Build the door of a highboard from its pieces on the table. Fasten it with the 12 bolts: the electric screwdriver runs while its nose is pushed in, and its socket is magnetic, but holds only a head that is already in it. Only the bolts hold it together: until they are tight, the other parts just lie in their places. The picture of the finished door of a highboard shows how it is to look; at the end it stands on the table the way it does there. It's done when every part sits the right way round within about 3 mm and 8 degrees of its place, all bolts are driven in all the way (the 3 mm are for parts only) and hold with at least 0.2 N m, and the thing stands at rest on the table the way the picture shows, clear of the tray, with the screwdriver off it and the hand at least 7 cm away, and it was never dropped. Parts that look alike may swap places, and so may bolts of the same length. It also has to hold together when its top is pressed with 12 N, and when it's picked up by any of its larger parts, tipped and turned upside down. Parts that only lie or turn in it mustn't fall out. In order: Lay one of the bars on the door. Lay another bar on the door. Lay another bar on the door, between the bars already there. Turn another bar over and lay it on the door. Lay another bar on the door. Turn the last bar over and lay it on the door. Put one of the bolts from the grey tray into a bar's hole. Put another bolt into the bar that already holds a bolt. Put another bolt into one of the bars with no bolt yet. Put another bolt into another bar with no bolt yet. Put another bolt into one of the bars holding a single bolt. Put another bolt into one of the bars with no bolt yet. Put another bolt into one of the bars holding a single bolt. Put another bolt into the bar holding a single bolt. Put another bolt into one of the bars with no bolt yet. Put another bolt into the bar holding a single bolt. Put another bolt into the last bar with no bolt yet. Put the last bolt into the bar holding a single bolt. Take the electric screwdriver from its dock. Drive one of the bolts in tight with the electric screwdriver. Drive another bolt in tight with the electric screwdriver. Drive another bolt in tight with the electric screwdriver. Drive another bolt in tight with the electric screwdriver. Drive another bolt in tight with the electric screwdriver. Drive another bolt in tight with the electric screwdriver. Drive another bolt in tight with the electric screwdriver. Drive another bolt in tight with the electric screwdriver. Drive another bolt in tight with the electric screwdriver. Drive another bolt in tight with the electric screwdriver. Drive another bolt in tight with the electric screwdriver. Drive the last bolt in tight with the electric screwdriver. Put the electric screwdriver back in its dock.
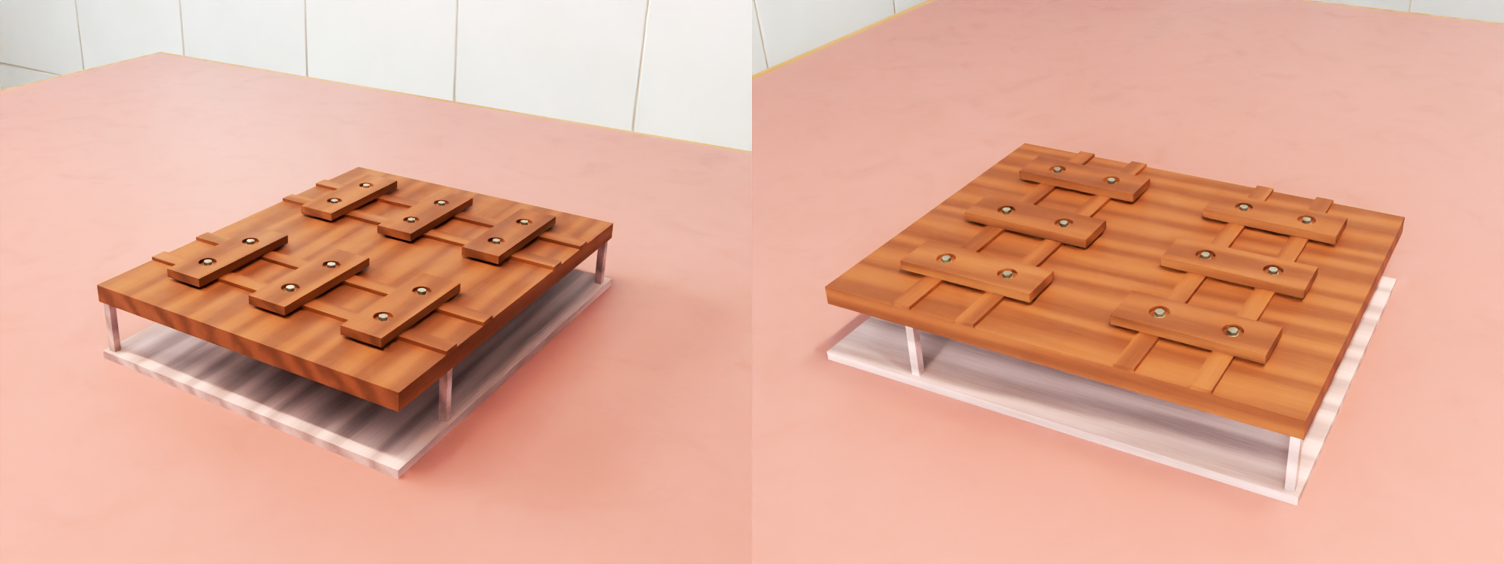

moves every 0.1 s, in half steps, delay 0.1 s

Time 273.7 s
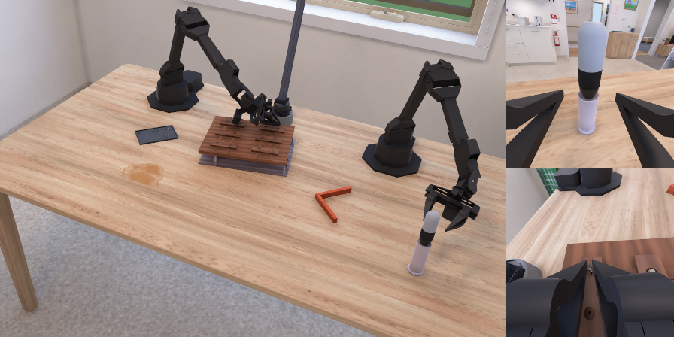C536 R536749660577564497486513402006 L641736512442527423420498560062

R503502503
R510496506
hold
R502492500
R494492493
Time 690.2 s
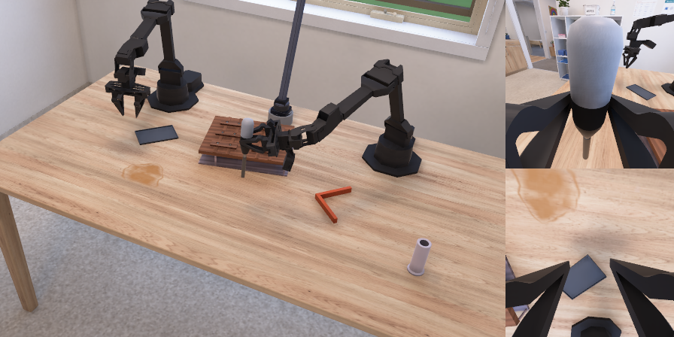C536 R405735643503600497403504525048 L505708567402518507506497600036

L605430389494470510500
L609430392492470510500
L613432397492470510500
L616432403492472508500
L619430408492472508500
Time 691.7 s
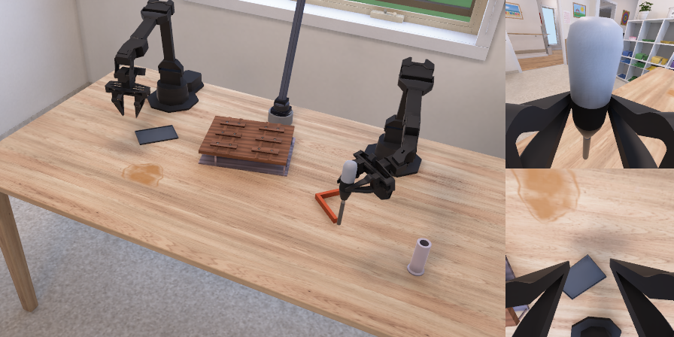C536 R405735643503600497403504525048 L575705512415520451449497586036

L653438460491468504500
L656438466490468502500
L656438474490468502500
L654434483490468502500
L646438493490470502500
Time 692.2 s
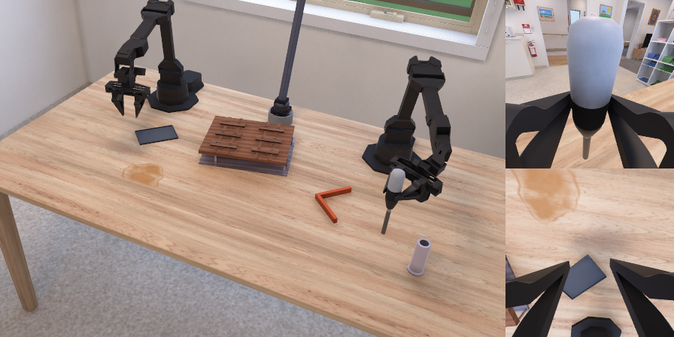C536 R405735643503600497403504525048 L601704503427521435434497575036

L631442498490474500500
L611460500492478500500
L585484498494484501500
L561494499497490503500
L536490498
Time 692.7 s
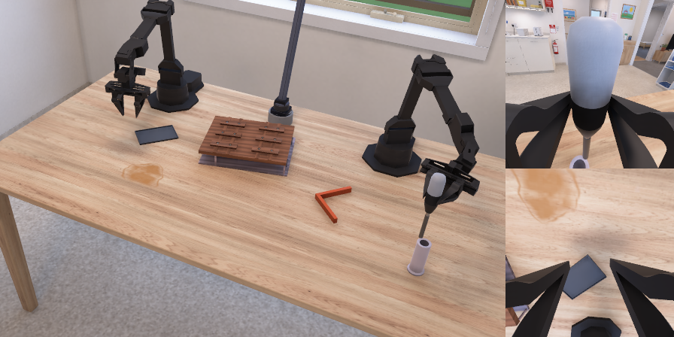C536 R405735643503600497403504525048 L628704500440522423421497561036

L520488498
L508482500494498501500
hold
hold
hold
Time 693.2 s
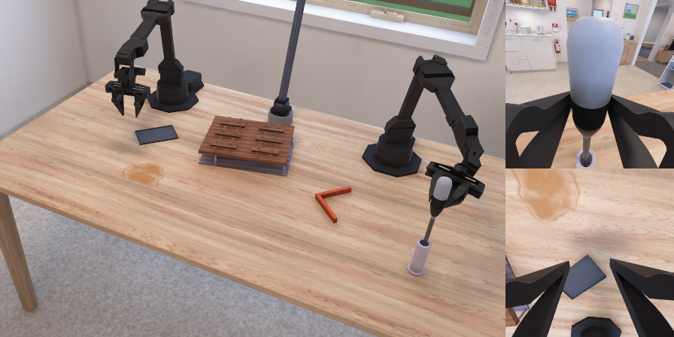C536 R405735643503600497403504525048 L631706500441522423420496560036

L502470500
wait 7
L502470500
L500474500
L500478500
L498488500
L496498501
L496512501
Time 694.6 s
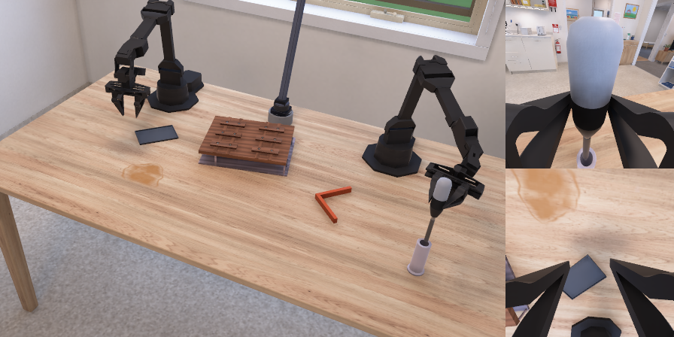C536 R405735643503600497403504525048 L632707500441522422420497560036

L496522501
L496534499
L498542498
L498548498
L496550499
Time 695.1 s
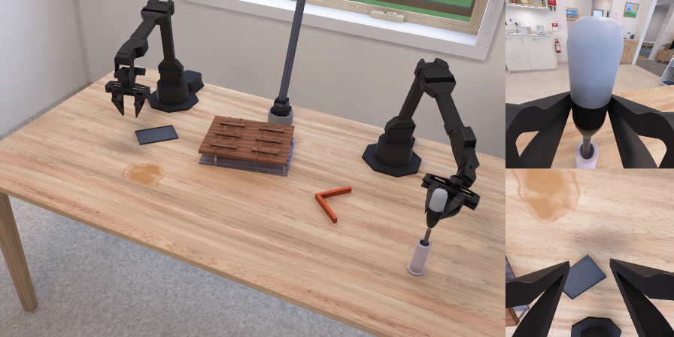C536 R405735643503600497403504525048 L632717500441522422420498560036

L498544498496498501500
L498534498
L497522497
L497514495
L495508495
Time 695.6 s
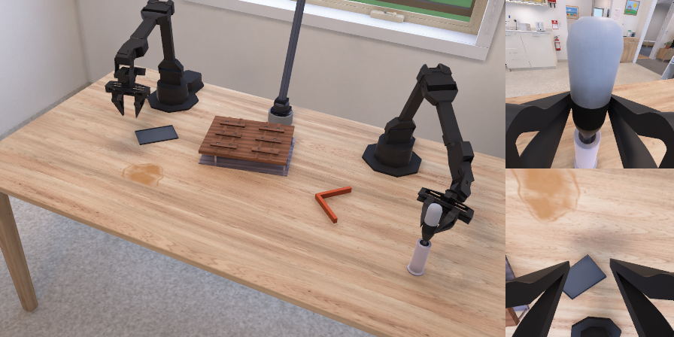C536 R405735643503600497403504525048 L632730501442523422419498559036

L493500495
L493494497
L493488497
L494488499
L494492499
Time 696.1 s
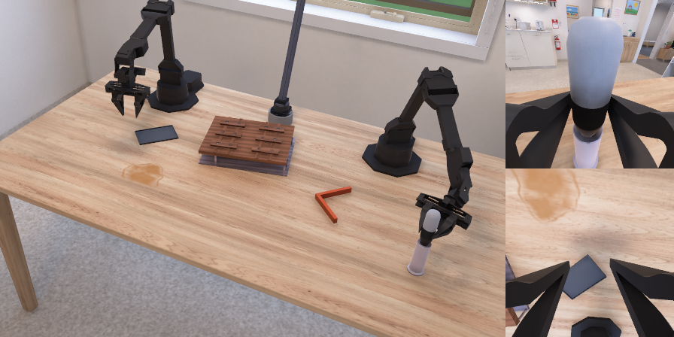C536 R405735643503600497403504525048 L632735500442523422419497559036

L494494501
L494496501
hold
hold
hold
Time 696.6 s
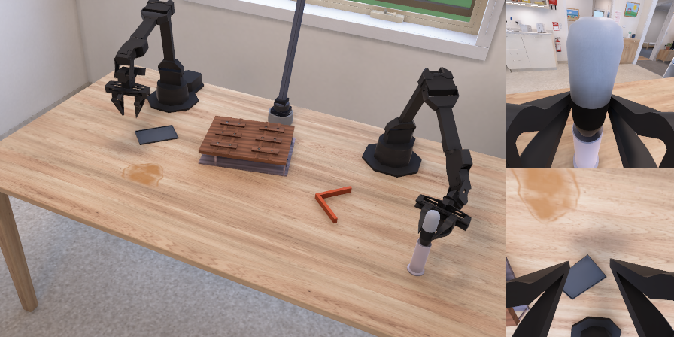C536 R405735643503600497403504525048 L632735500443522421419498558036

hold
hold
L492494502498502500514
L492494502498502500510
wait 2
L494488499496502501516
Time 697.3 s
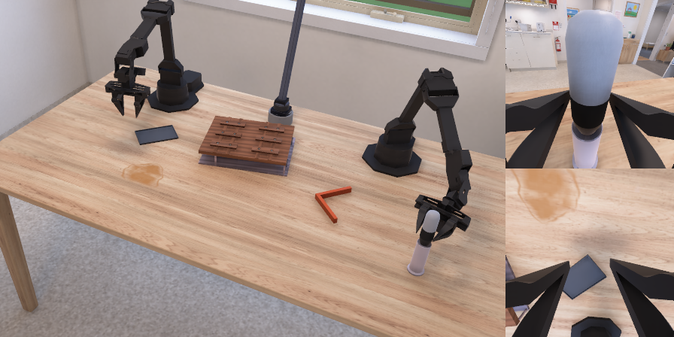C536 R405735643503600497403504525048 L632736501443522421419497558046

hold
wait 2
L498482500496500499500
L504468501491500498500
L511458506489498498500
L519454512
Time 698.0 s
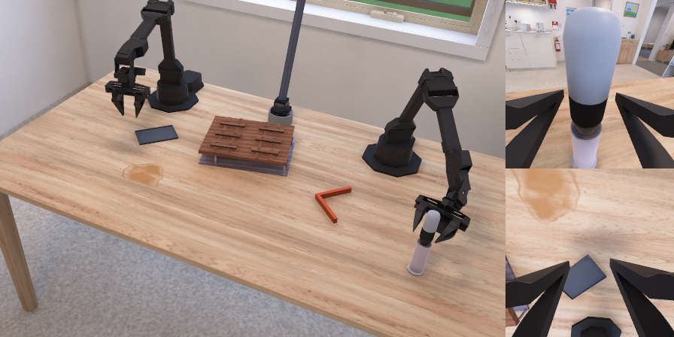C536 R405735643503600497403504525048 L632736501442522421419497559062

L527454521489498498500
L535456529
L540462540
L546464551
L551468556
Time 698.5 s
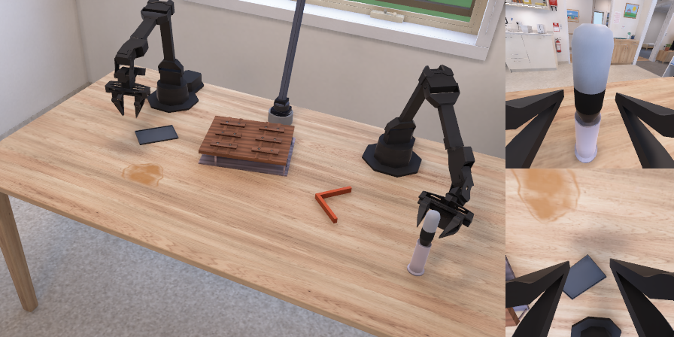C536 R405735643503600497403504525048 L636735505443521421419498558062

L553468556493498495500
L548470549
L535470537
L522472526
L512474516
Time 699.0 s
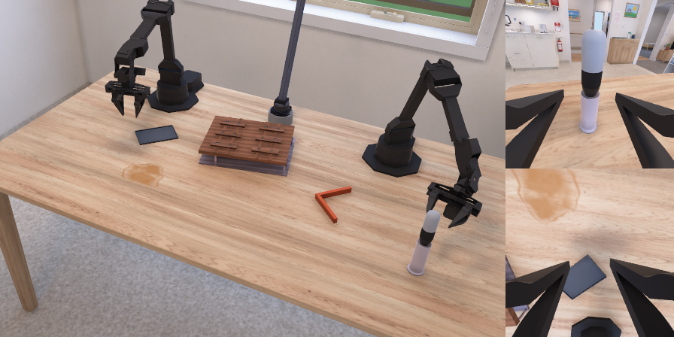C536 R405735643503600497403504525048 L645734515444521420418499558062

hold
hold
hold
hold
hold
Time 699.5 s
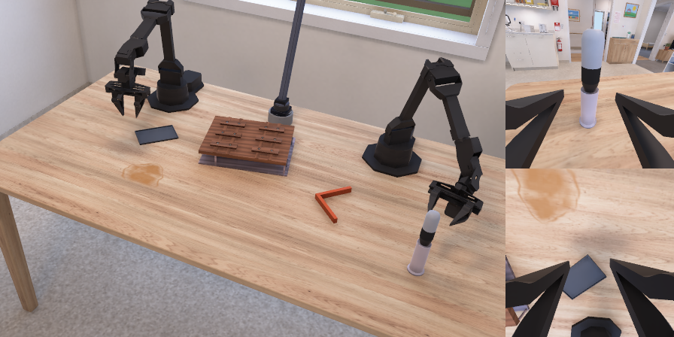C536 R405735643503600497403504525048 L646735517443522421418499558062

hold
hold
hold
hold
hold
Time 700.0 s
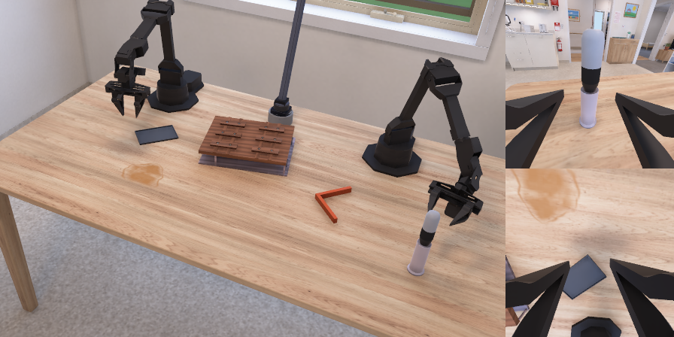C536 R405735643503600497403504525048 L646735517443522421418499558062

done
